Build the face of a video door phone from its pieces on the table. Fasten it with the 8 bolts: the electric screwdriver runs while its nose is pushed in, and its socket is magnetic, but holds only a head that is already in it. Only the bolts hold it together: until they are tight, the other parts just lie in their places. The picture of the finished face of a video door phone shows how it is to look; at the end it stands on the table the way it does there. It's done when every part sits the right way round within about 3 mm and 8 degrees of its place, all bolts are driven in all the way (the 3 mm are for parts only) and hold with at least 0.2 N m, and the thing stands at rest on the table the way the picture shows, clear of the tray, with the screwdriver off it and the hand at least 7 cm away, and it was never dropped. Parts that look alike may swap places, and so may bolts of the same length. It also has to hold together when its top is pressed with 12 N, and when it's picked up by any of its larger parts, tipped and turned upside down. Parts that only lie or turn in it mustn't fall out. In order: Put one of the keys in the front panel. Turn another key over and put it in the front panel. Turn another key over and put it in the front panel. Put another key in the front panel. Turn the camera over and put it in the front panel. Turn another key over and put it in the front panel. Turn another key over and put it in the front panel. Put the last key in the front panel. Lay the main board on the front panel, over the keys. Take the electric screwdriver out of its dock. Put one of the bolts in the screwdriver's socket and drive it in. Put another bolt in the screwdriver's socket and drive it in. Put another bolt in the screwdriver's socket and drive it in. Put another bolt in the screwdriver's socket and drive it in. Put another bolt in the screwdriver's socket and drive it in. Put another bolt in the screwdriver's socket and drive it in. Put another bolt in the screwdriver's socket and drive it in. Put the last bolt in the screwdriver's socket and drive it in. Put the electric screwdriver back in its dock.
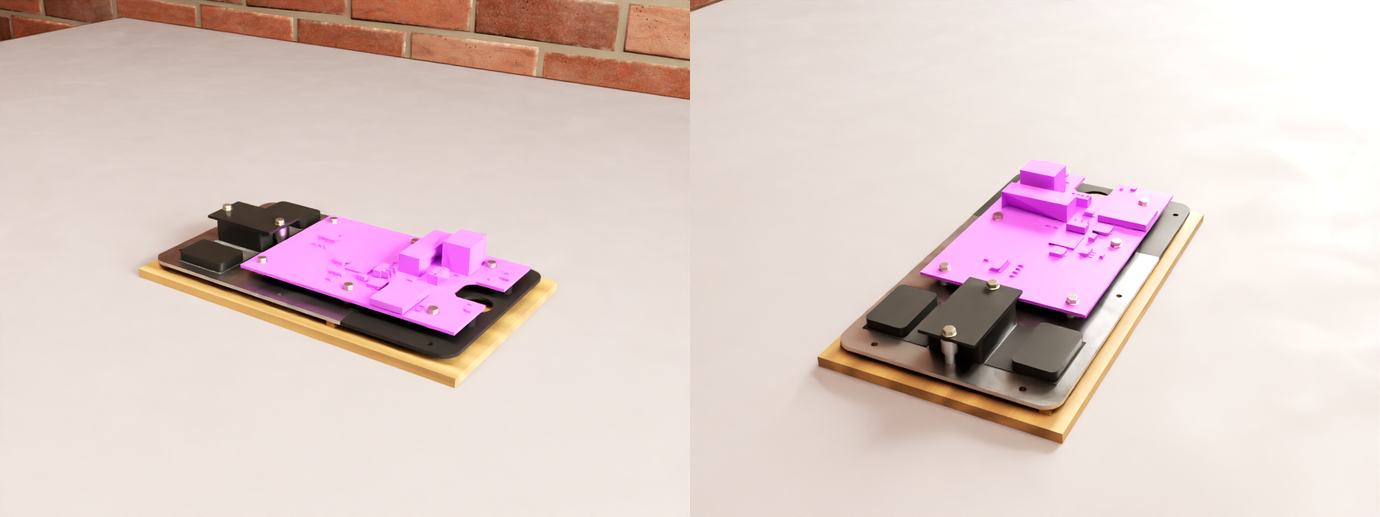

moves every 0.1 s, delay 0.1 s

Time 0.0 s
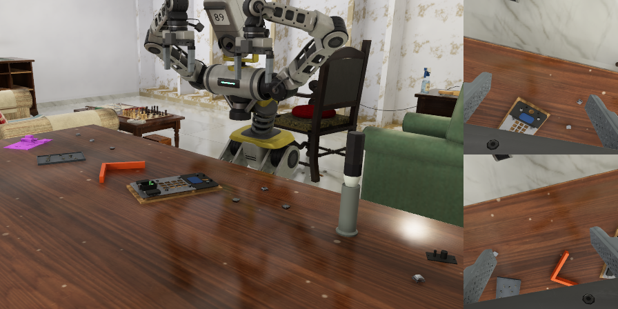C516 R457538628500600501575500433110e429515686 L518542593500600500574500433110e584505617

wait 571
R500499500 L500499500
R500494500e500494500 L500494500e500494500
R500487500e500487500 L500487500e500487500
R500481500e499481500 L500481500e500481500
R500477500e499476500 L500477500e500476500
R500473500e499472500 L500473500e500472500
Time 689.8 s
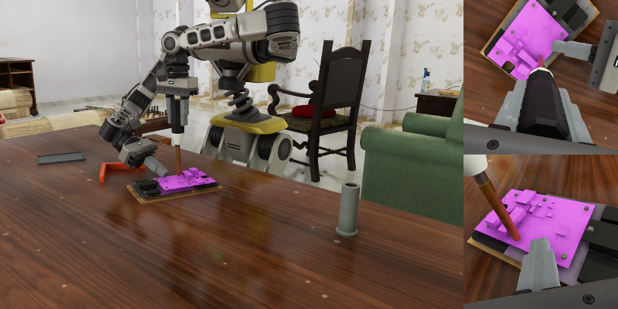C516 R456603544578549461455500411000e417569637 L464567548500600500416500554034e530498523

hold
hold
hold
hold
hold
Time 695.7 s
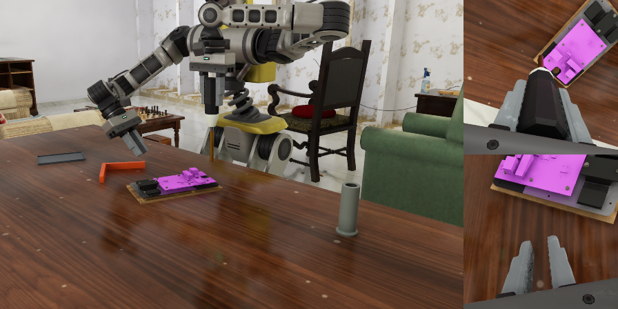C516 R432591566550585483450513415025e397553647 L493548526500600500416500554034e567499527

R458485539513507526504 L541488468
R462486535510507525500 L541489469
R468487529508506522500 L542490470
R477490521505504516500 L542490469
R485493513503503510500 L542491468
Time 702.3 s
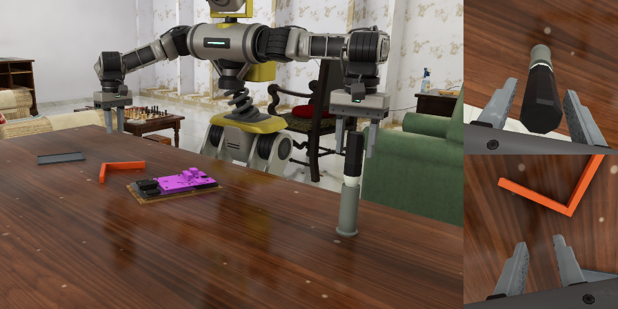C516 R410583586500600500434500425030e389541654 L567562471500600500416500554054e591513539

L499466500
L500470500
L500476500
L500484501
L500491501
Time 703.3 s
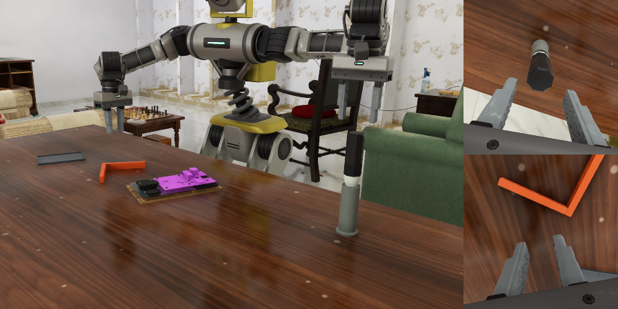C516 R410583586500600500434500425030e389541654 L566547472500600500416500554054e589510538

hold
hold
hold
hold
hold
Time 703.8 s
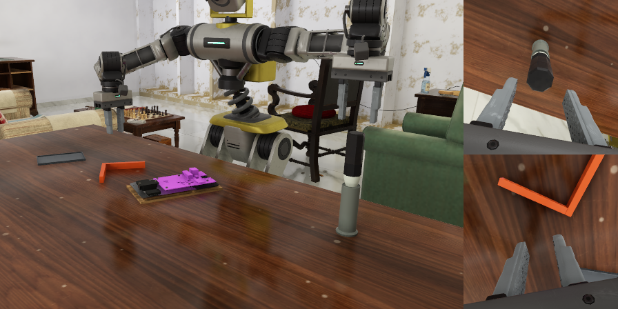C516 R410583586500600500434500425030e389541654 L566547472500600500416500554054e589510538

done
